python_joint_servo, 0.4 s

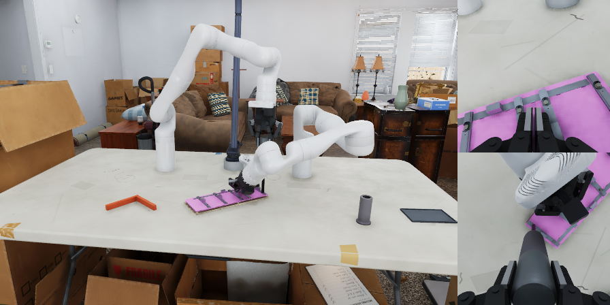R joints 66 38 11 67 -7 76 -70, 340 159 228, 0 0 -100, -26 -97 0, 37. L joints -18 92 -81 86 38 78 105, 364 65 45, -68 -39 -62, -37 91 -17, 2. Camera 1583 190 542, -95 -13 -28, -13 99 0
right.servo_j([1.152, 0.666, 0.200, 1.168, -0.126, 1.321, -1.222])
right.gripper.move(0.037)
left.servo_j([-0.323, 1.600, -1.408, 1.495, 0.664, 1.369, 1.838])
left.gripper.move(0.002)

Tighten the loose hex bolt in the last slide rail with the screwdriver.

right.servo_j([1.150, 0.669, 0.198, 1.178, -0.130, 1.310, -1.220])
right.gripper.move(0.000)
left.servo_j([-0.321, 1.610, -1.399, 1.491, 0.673, 1.364, 1.843])
left.gripper.move(0.006)
